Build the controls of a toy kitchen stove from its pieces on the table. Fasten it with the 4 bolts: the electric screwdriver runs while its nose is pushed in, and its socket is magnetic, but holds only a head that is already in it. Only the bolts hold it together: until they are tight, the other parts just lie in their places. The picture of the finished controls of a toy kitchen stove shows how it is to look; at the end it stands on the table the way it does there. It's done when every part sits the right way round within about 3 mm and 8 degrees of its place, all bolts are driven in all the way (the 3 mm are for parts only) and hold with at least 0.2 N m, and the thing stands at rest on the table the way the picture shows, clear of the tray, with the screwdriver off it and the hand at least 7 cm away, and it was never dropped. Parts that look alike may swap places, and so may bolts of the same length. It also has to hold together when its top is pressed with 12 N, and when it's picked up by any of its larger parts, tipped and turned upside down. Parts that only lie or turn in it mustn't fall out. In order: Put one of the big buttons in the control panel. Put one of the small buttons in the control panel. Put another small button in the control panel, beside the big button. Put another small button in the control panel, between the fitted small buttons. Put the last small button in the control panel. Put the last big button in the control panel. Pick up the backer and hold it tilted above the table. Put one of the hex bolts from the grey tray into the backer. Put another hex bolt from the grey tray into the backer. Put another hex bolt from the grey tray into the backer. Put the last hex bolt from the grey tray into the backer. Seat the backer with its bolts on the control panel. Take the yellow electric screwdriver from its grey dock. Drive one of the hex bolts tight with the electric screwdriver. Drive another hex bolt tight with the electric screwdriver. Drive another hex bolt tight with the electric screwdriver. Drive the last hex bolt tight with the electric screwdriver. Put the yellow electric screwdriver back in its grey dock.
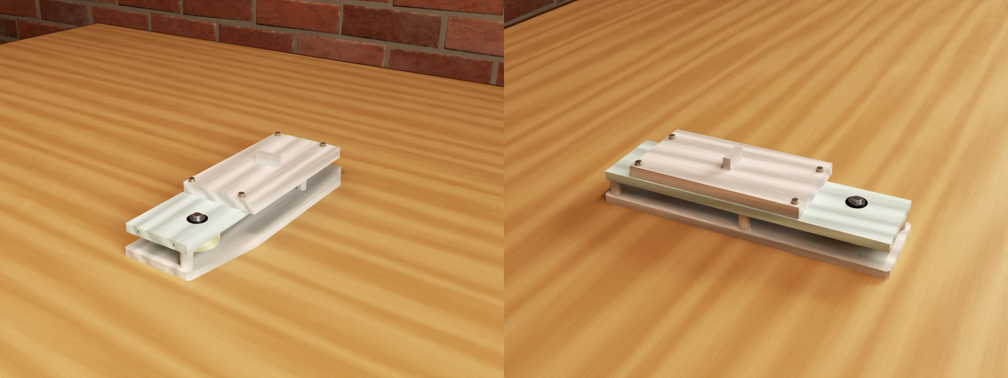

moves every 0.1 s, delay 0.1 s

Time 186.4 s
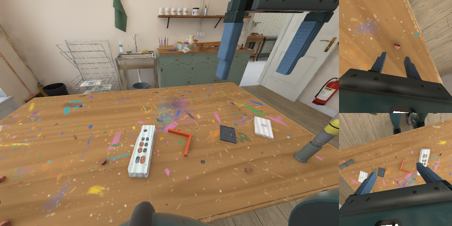C537 R538518300500600501402500482110e602481262 L379600270501600500441500419050e372539196

L499511499e500503500
Re501496500 L499505500
Le500504500
Re501497500
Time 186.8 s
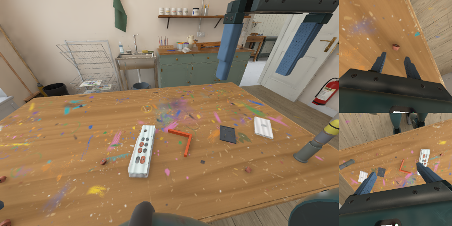C537 R538518300500600501402500482110e602481262 L378603270500600500441500420050e372539196

Le500504499
hold
hold
hold
